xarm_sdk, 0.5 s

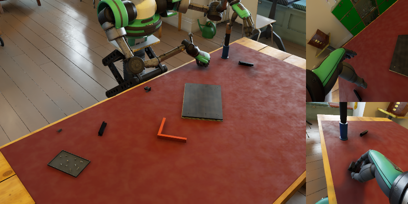R 335 259 776, -30 30 -91, 70 72 1, 14, tips 16 26 125, 15 67 126, 7 43 74, -10 40 66, -21 39 59. L 574 232 1077, 0 0 -100, -100 0 0, 96, tips 15 12 123, 21 -106 124, 4 -106 125, -13 -107 122, -28 -104 102. Base. Camera 1451 -1124 1720, -62 54 -58, 66 75 0
right.set_servo_cartesian([335.1, 259.1, 775.5, 179.6, -24.9, 136.0])
right.set_gripper_position(127)
right.move_thumb(15.6, 25.7, 125.0)
right.move_index(15.3, 66.9, 125.6)
right.move_middle(6.6, 43.3, 73.7)
right.move_ring(-10.1, 40.2, 65.8)
right.move_little(-21.1, 39.4, 59.1)
left.set_servo_cartesian([574.1, 231.6, 1077.1, -179.9, 0.0, -90.0])
left.set_gripper_position(850)
left.move_thumb(15.0, 12.0, 123.1)
left.move_index(21.1, -105.6, 124.2)
left.move_middle(3.9, -106.2, 125.3)
left.move_ring(-12.6, -106.9, 121.5)
left.move_little(-28.1, -104.4, 102.2)
base.move(0.0, 0.0, 0.0)

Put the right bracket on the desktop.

right.set_servo_cartesian([335.5, 259.3, 774.3, 179.5, -24.9, 136.1])
right.set_gripper_position(0)
right.move_thumb(14.9, 33.2, 123.9)
right.move_index(15.2, 58.7, 125.0)
right.move_middle(6.5, 43.4, 73.6)
right.move_ring(-10.2, 40.4, 66.0)
right.move_little(-21.0, 39.7, 59.8)
left.set_servo_cartesian([574.5, 231.9, 1076.8, -179.9, 0.0, -90.0])
